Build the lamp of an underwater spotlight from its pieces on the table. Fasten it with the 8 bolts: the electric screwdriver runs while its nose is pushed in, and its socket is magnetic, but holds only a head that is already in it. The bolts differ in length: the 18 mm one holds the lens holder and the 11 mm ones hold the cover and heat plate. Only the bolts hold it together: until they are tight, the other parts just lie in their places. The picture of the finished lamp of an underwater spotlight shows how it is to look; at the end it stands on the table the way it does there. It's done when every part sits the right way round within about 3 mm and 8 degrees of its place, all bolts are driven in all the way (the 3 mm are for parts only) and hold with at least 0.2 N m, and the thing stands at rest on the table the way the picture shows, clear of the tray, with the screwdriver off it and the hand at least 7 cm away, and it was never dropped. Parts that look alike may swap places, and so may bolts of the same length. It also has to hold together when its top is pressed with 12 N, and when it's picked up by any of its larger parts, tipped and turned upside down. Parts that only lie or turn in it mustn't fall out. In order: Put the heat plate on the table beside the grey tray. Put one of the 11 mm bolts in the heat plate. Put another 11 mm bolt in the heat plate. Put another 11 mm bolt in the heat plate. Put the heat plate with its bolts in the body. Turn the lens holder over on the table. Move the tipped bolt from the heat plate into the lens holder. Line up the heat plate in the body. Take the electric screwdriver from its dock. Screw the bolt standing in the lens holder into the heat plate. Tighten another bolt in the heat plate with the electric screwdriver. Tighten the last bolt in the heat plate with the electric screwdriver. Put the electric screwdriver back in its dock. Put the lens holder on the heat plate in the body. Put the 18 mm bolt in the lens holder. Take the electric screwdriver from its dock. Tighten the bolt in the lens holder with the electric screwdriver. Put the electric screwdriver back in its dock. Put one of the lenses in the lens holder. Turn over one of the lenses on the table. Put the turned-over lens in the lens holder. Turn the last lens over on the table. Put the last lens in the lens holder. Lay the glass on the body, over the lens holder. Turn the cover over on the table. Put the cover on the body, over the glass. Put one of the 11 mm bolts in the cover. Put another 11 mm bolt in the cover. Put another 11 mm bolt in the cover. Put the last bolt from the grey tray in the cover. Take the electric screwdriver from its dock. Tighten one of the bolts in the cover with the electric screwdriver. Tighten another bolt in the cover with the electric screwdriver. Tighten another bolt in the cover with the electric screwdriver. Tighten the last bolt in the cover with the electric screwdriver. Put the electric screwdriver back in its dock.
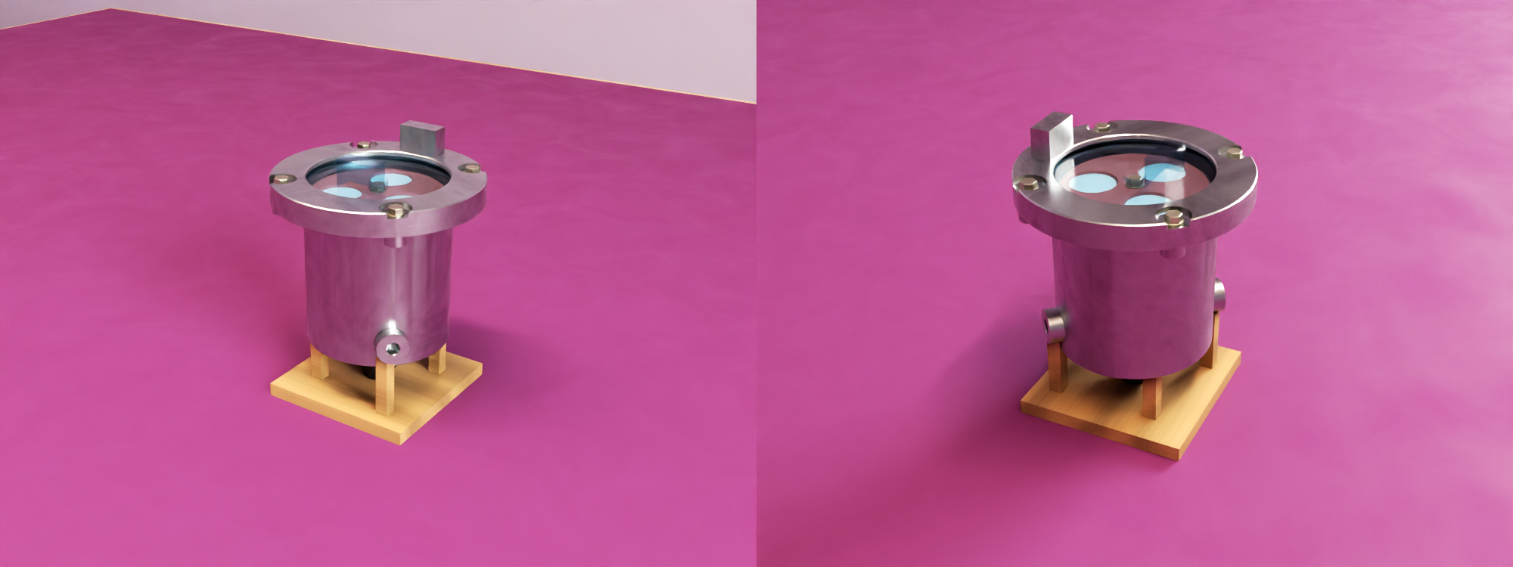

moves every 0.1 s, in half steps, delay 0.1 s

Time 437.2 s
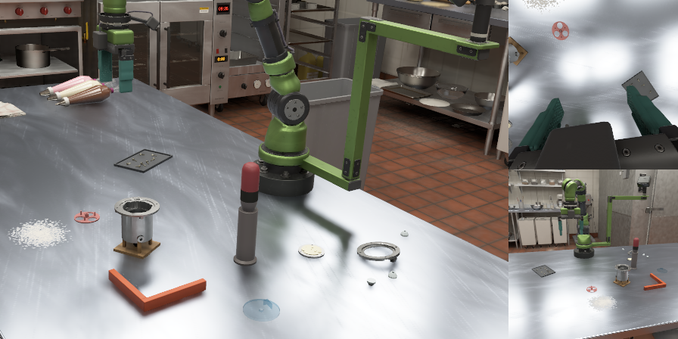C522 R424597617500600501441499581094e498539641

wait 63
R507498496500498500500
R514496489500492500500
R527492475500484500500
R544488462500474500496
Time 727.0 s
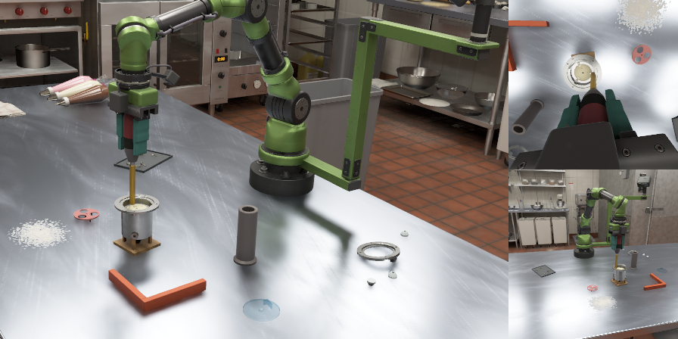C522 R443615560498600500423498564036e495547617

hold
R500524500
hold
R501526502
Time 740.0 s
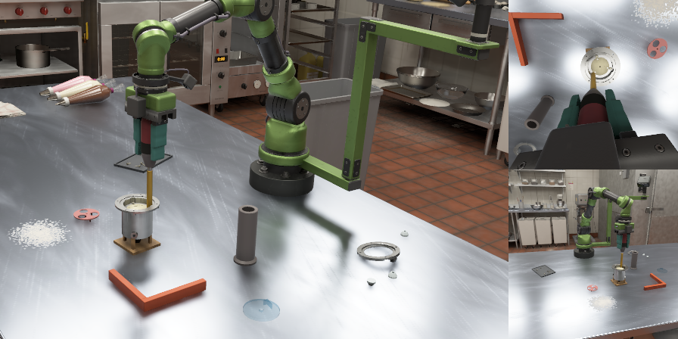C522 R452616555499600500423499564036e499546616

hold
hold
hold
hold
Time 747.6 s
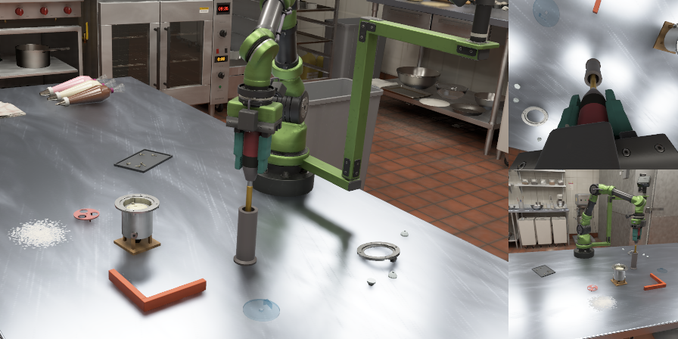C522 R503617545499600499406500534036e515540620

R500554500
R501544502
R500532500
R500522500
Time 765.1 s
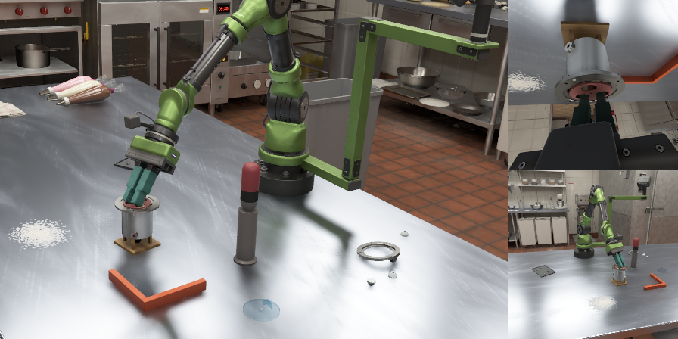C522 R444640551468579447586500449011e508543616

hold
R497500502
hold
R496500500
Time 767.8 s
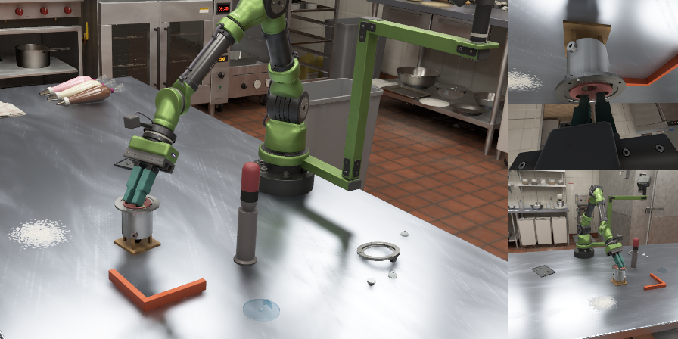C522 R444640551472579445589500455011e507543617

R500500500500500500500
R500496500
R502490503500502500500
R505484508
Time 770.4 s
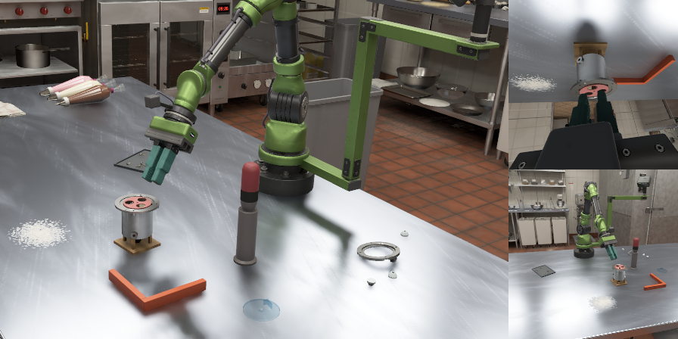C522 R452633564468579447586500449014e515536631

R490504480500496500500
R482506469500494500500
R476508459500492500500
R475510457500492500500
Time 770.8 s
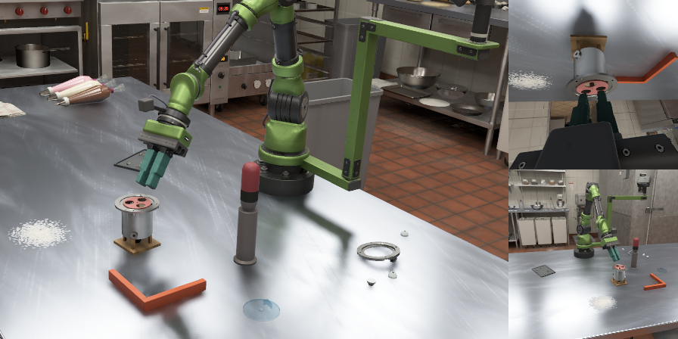C522 R448634559470579446588500452014e513538627

R477512460500492500500
R485514474
R492518488500498500500
R497516495
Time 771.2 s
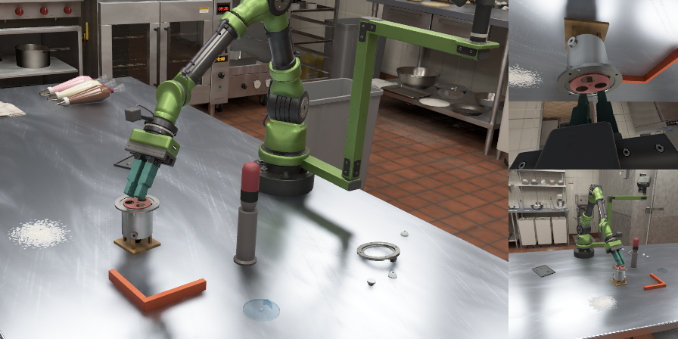C522 R444638552473579445590500456014e508542618

R499514498
R499508498
R501506497
hold
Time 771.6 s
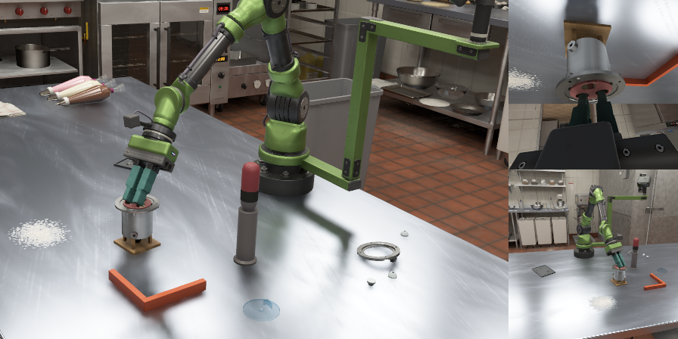C522 R444640551473579445590500456014e507543617

R500500500
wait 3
R500500500500500500496
hold
hold
R500500500500500500497
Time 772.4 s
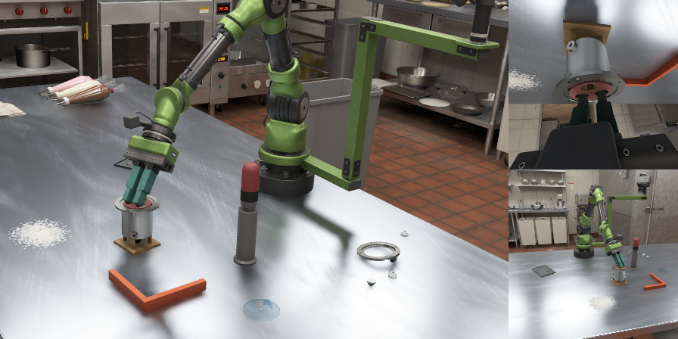C522 R444640551473579445590500456012e507543617

hold
hold
R501500502500500500497
hold
hold
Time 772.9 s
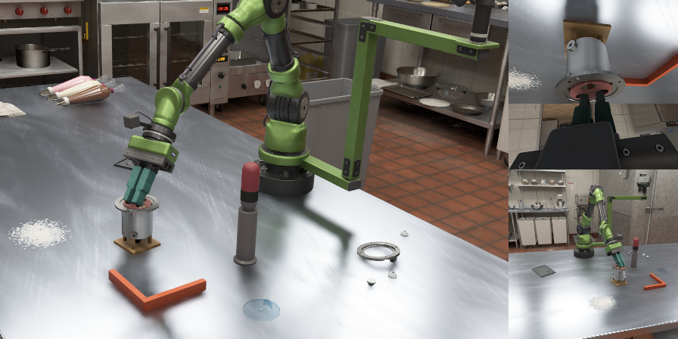C522 R444640551473579445590500456010e507543617

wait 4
R501500502
R501496502
R501492502
R501490502
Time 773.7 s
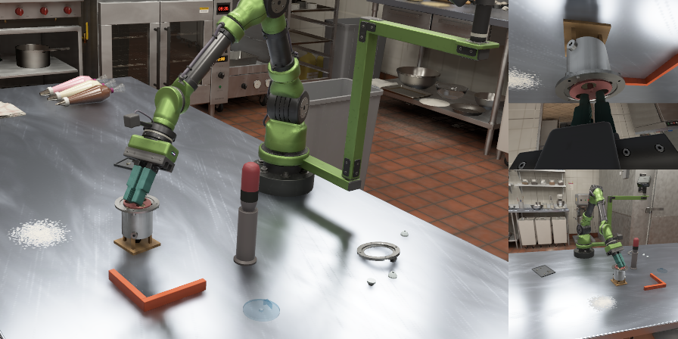C522 R444639551473579445590500456010e507543618

R500490500500502500500
R499492498500506500500
R497494499500510500500
R498498501500510500500
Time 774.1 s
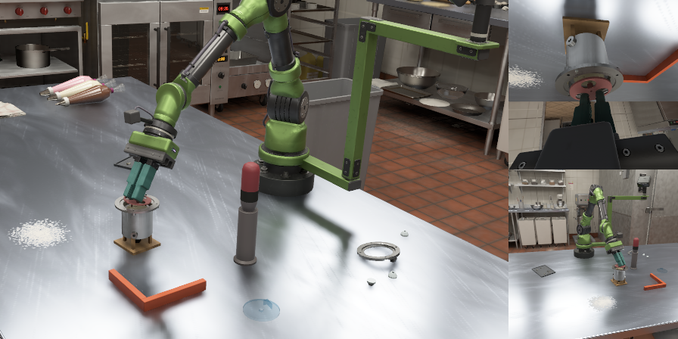C522 R444637551471579446588500453010e508542618

R498504501500508500500
R500508500
R500510500500502500500
R500510500
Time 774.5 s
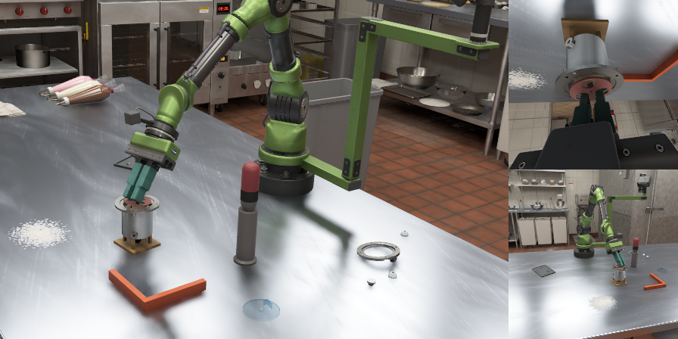C522 R444638551468579447586500449010e509542617

R500508500
R500506500
hold
R502504499
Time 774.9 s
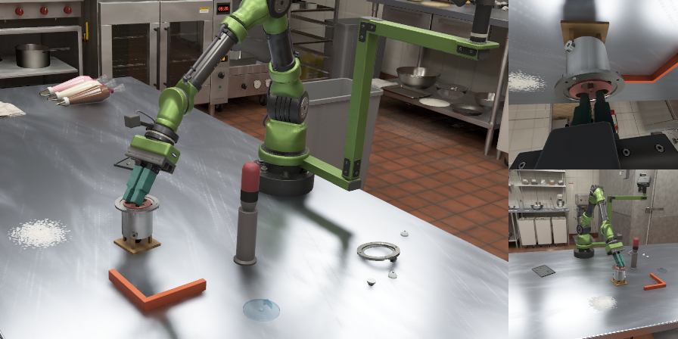C522 R444640551468579447586500449010e508543617

hold
R501502502
hold
R499504503
R498504504
R497504502
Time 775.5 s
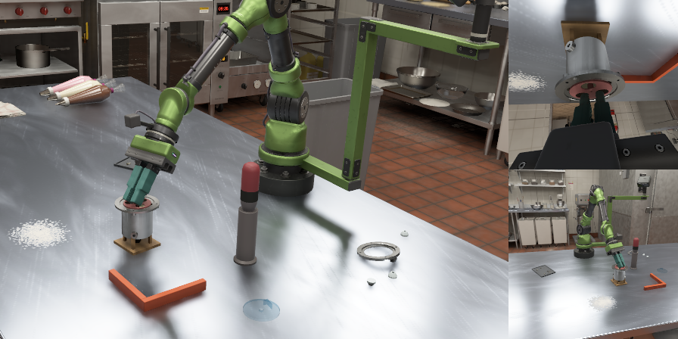C522 R444640551468578447586500449009e508543617

R497504499
R499504498
hold
R500502500
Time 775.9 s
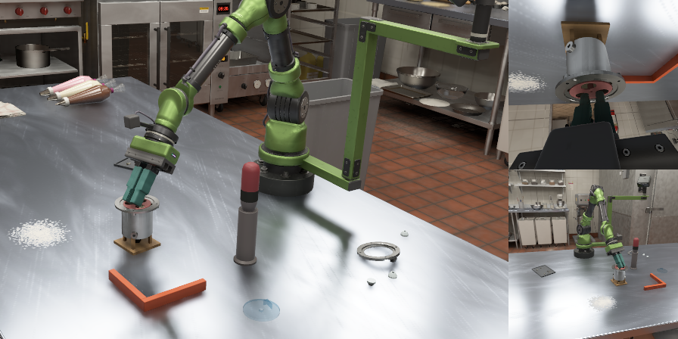C522 R444640551468579447586500449009e508543617

R500502500500502500500
R500502500500506500500
R498502501502508499500
hold
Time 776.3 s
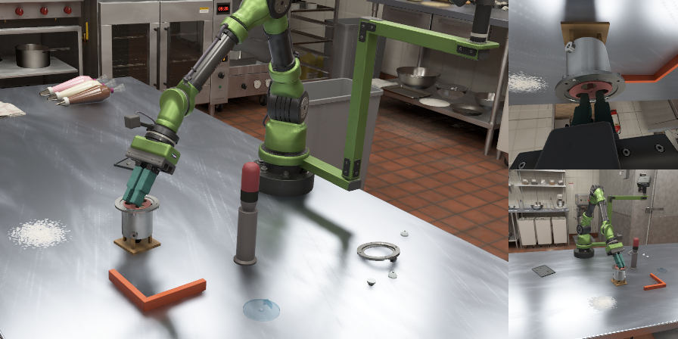C522 R443640551467579448584500446009e508543617

R500502500500500500500
R500502500500496500500
R500502500500492500500
R502502499500492500500
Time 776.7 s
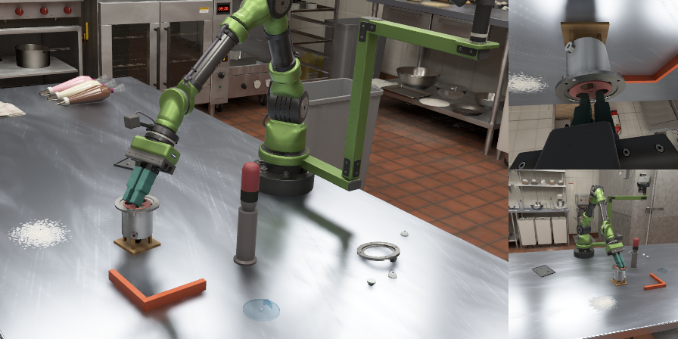C522 R443640551468579448585500447009e509543616

R502502499500492500500
R502502499500490500500
R502502499500490500500
R503502501500492500500
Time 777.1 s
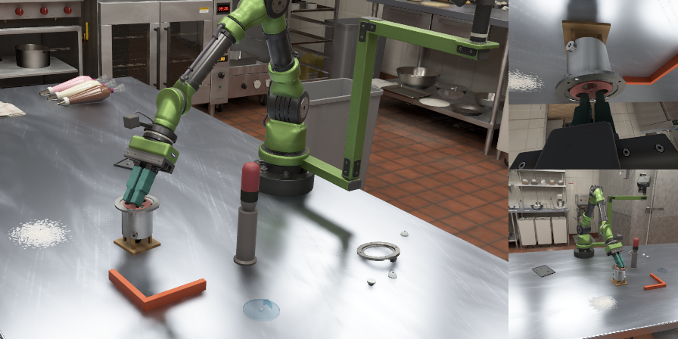C522 R444640551471579445588500453009e507543617

hold
hold
R503502501502498499500
hold
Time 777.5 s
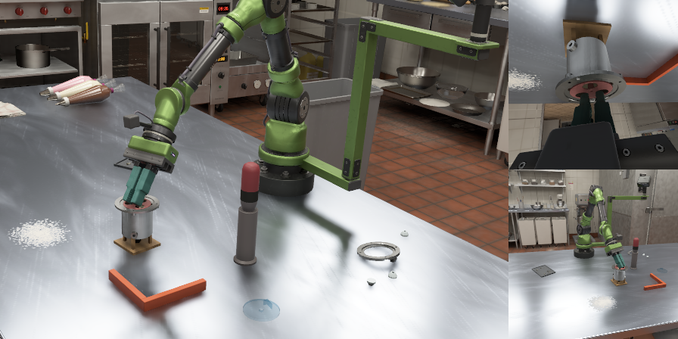C522 R444640551472578445589500455009e506543617

hold
hold
R503502501500498500505
hold
hold
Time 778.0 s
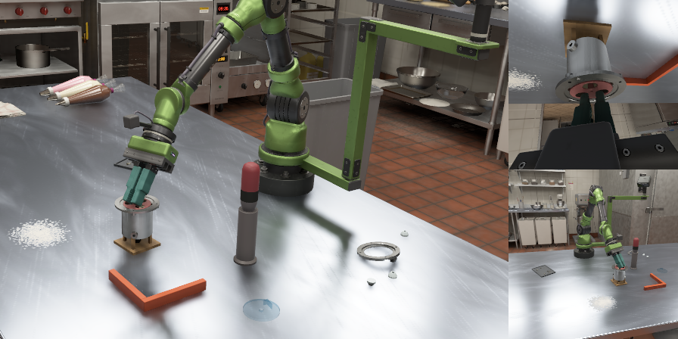C522 R444640551472578445590500455009e506543617

hold
hold
R499498498
R499494498
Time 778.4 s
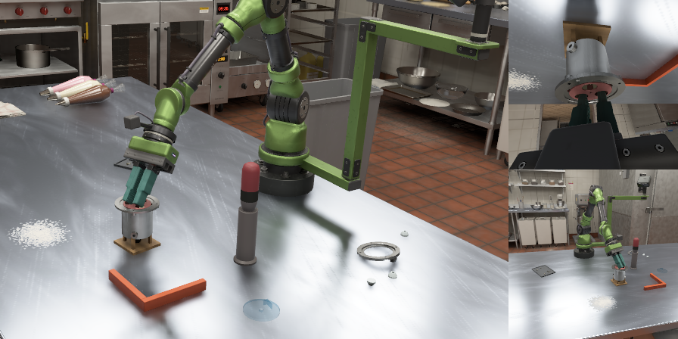C522 R444640551473579445590500456014e506543617

R502488503500502500500
R506482510
R511480521500504500500
R519482533500506500500
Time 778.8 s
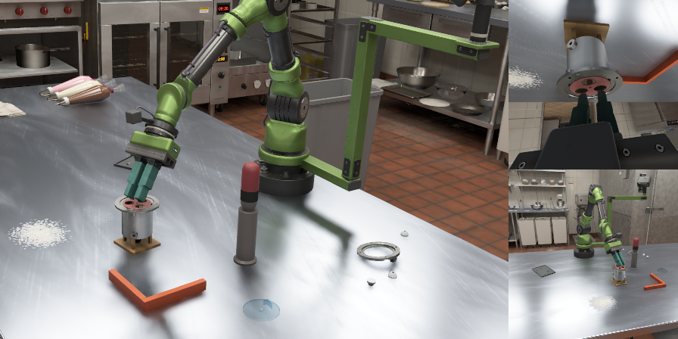C522 R445637553472579445589500455014e508542619

R524482541500506500500
R526484545500508500500
R522490538502506499500
R515494526502504499500
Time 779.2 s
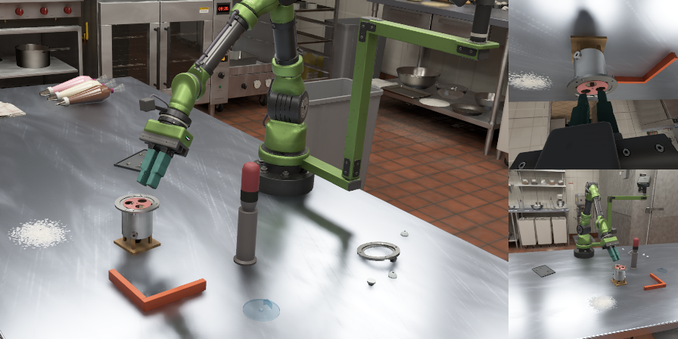C522 R450633562469578446587500450014e513537628

R507496515
hold
hold
hold
hold
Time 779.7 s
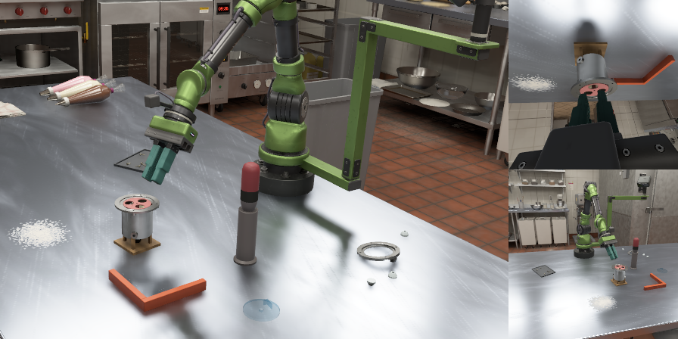C522 R452633565469579447586500449014e515536632

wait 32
R499500503500502500500
R498502511502506499500
R495506525503512498500
R488510548506524494500
R484514572509534492503
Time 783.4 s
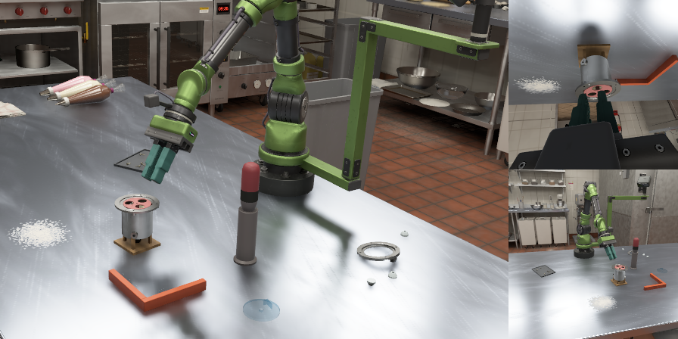C522 R451633567467580450583500445014e516536632

R481518588512542490500
R477522598513548487500
R473522603512550485500
R474524607509550485504
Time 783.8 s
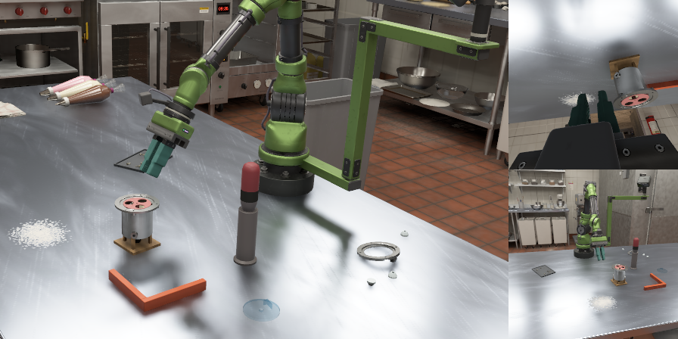C522 R447637586461586467563500422018e519535633

R475524606508552483500
R477522605508552483505
R481522603507550481500
R481522600504550481500e473522446
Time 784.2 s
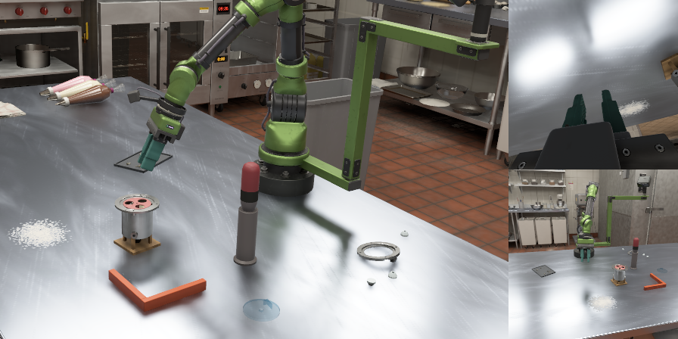C522 R441642609463592488529499404027e519537627

R480520598503550482500e462528441
R478518599501550483500
R481518600498548482500
R484520601496548483500
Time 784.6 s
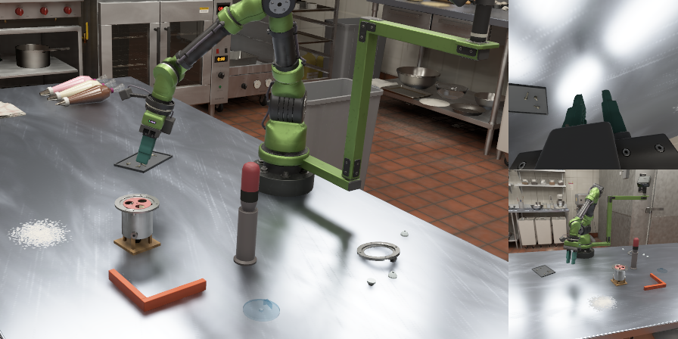C522 R437646632475597502490499400027e510542617

R484520598496550483500
R482520595494550483500
R482520590492548484500
R483520585491544487500
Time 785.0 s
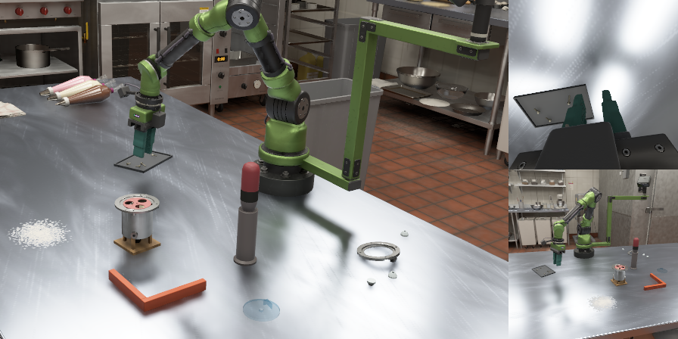C522 R433651654490599504454499411027e492550615

R487524568494534490500
R487526546496524493500
R492522524498514497500
R498516508
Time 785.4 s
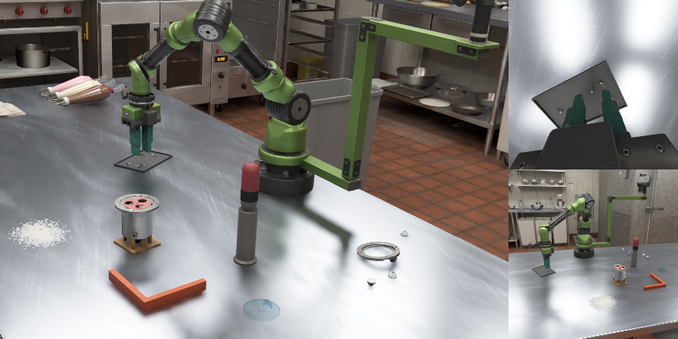C522 R430656669500600500432500427027e476558621

hold
R500502500
hold
hold
hold
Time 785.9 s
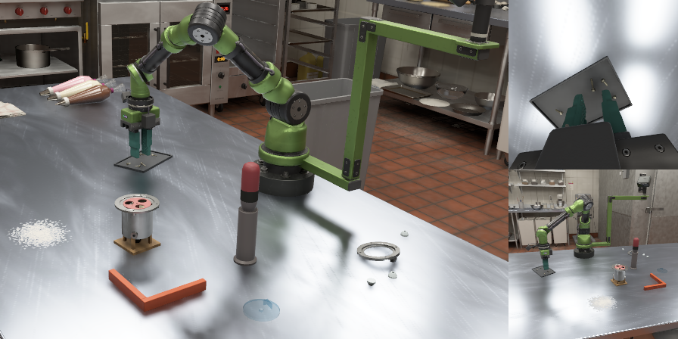C522 R429658670500600500430500428027e474560621

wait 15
R500500500500500500494
R498504501
R498510501500500500487
R498518504
R496522505
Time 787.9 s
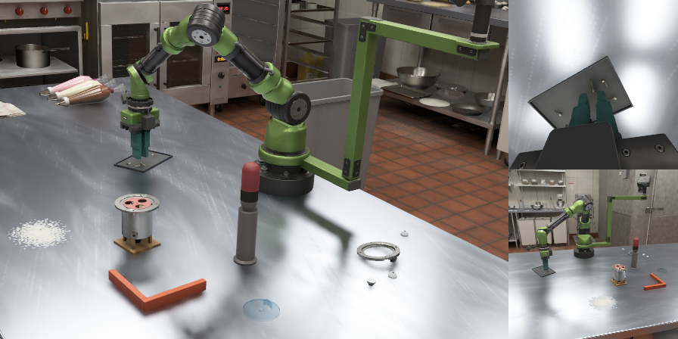C522 R429660670500600500430500428014e474560621

R495520503
R497514499
R499510498
R499506498
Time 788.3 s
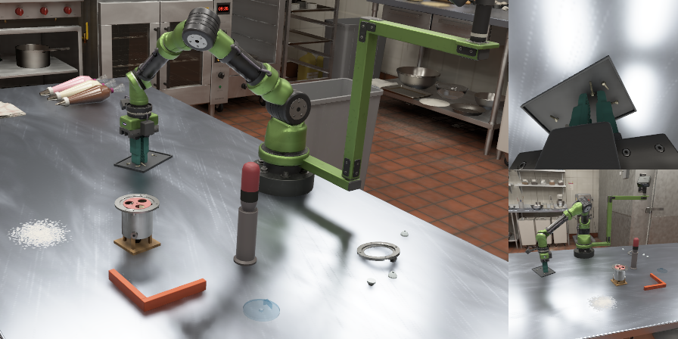C522 R428664670500600500430500428014e471563622

R500504500
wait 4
R500500500500500500487
hold
hold
hold
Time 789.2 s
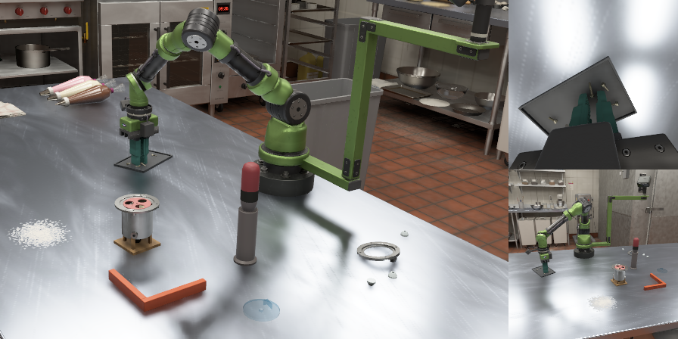C522 R428664670500600500430500428014e471563622

hold
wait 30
R500498500
R500492500
R500482496501496502500
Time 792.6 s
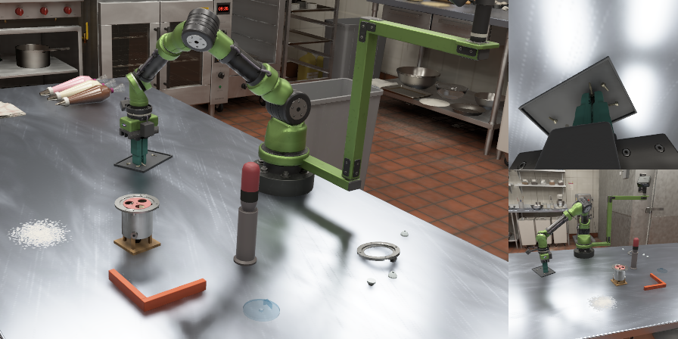C522 R428664670500600500430500428006e471563622

R500472488502488503500
R500468474504474507500
R500470460506460510500
R497474447509450513500
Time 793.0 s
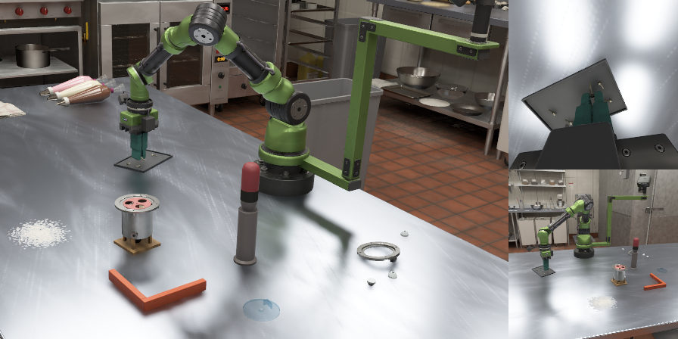C522 R428659667497600502438499421006e476559620

R496478438508442516500
R496482431506438517500
R498484430504438517500
R498484430500438519500
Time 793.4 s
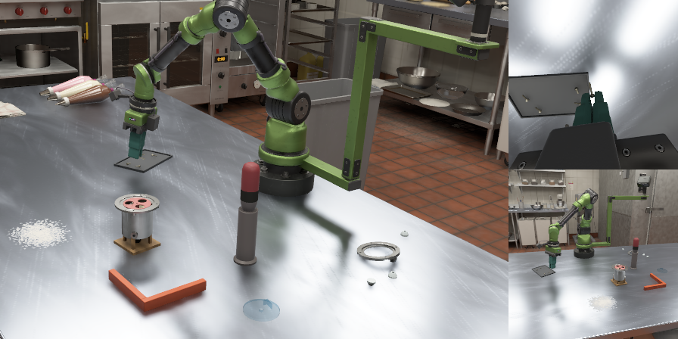C522 R427653652482598503483500402006e492548620

R496484427499438520500
R495482425497436518500
R496480424495436518500
R496478424490438518500
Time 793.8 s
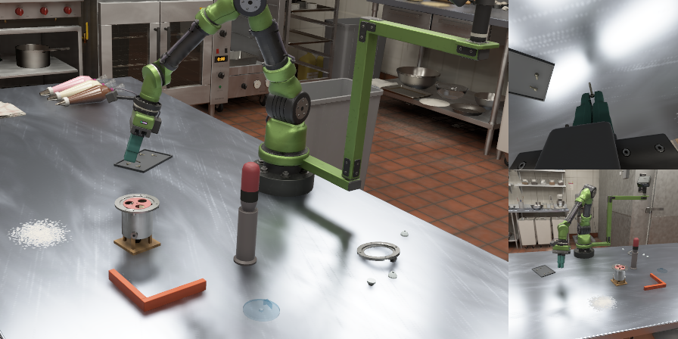C522 R427650638470595492525500403006e498542626

R499478425490438518500
R502480425489436516500
R503480424485436514500
R503478424483436514500
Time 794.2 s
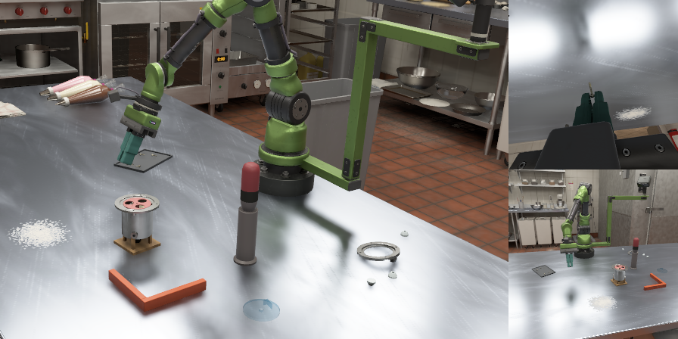C522 R427645621467590470567500426006e500539634

R503478424483436511500
R506478425482436509500
R509478425480436506500
R510478427481438503500
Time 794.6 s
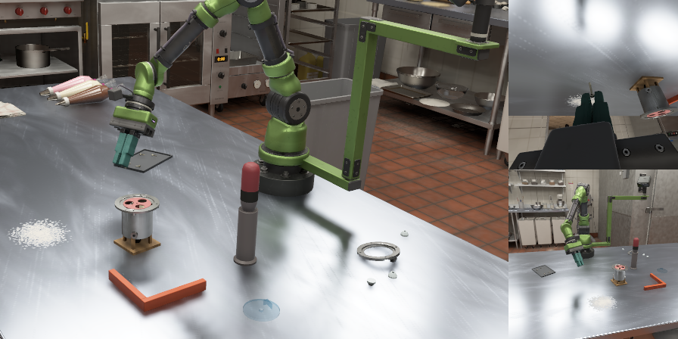C522 R428641604481582446594499466006e496541636

R511480429479438501500
R514480429478436500500
R514480429480436499500
R511480436482442495500
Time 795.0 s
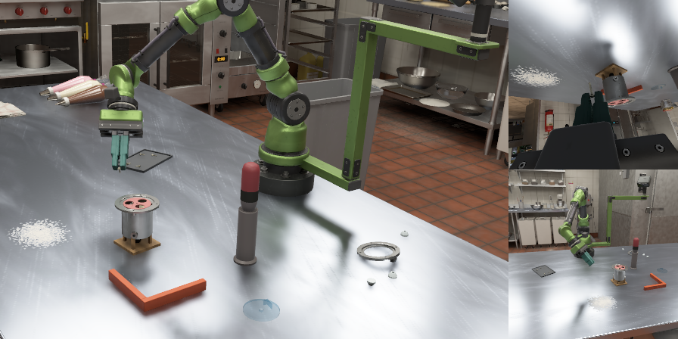C522 R431636588511572432599499515006e485546633

R509482444484448494500
R508486457488460496500
R506490472491474497500
R503494486496486498500
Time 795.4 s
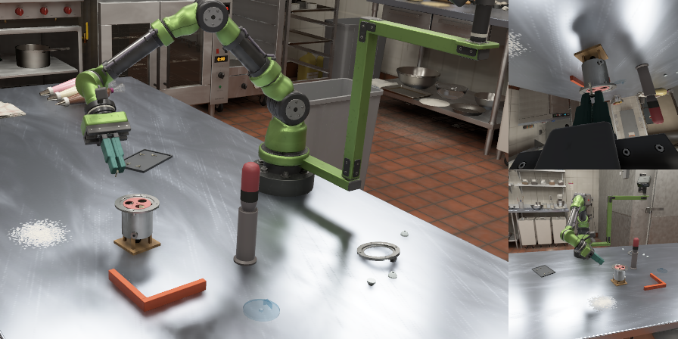C522 R433632575542563435584500554006e473557630

R501498494499494498500
hold
hold
hold
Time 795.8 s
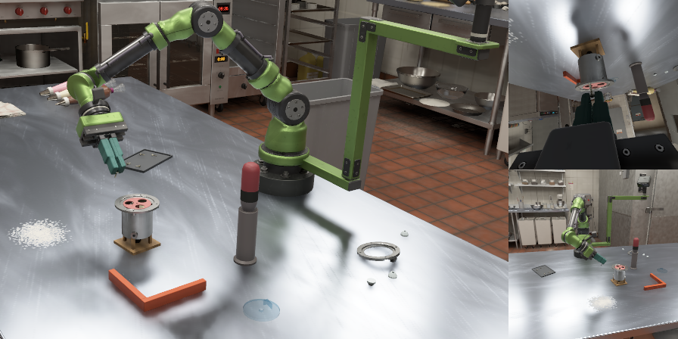C522 R433631574546562436582499558006e472558630

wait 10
R505502492
R519502471
R535500451
R543500437
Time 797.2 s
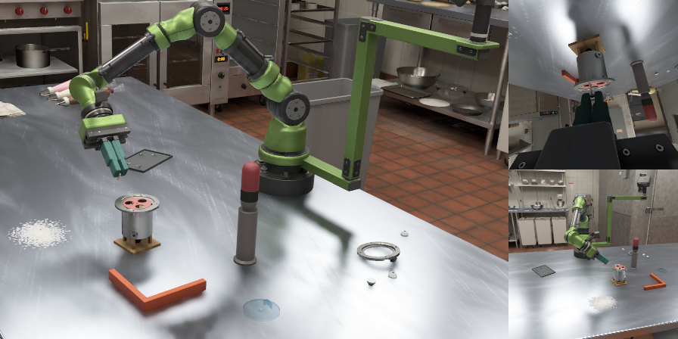C522 R436632569546562436582499558006e473558628

R547500429
R547502432
R539508446
R523516469
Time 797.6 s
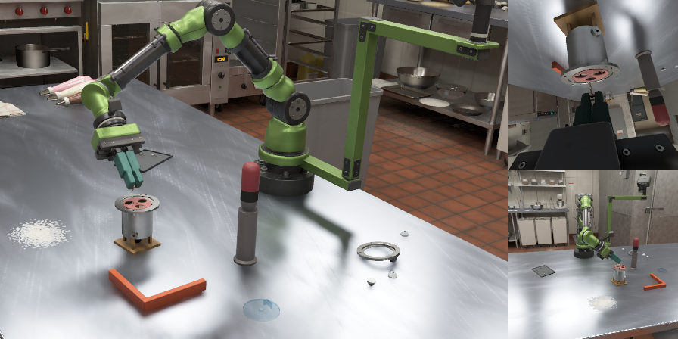C522 R447633553546562436582499558006e479555621

R509520487
R502514496
R502508499
hold
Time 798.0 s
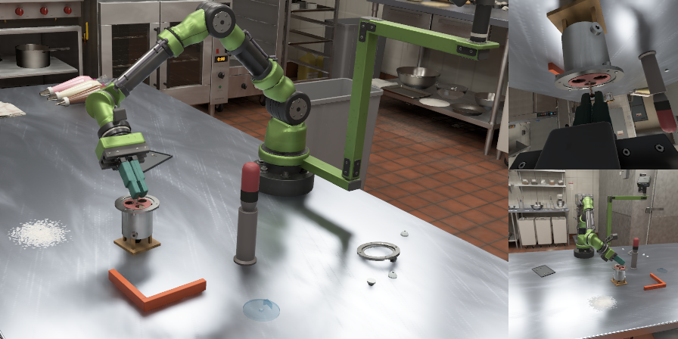C522 R448636552546562436582500558006e478556620

hold
R499500498
R498500497
R501500497
R504500500
